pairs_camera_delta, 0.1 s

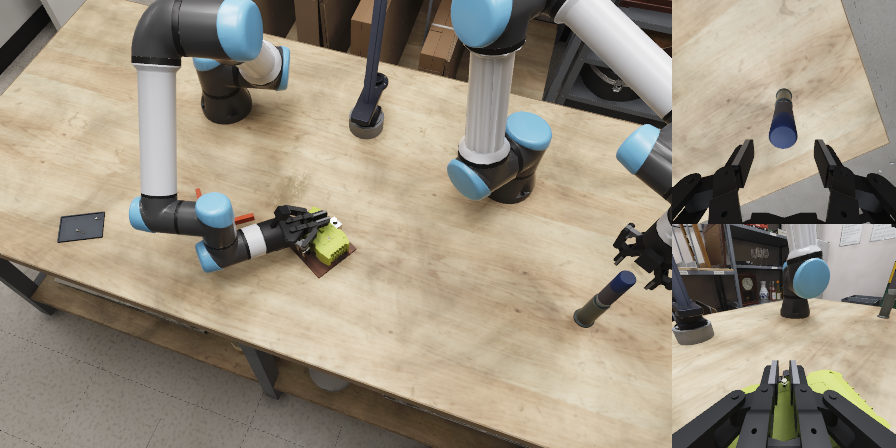R -41 -11 1312, 90 -31 32, 43 78 -45, 11. L 584 89 1047, 1 50 86, 65 66 -39, 62. Camera 1221, -1 -51 -86

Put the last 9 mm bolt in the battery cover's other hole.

R: position x=-9 y=-4 z=-14 rotation rx=-1.5 ry=+0.1 rz=-0.3 | L: position x=+0 y=+0 z=+0
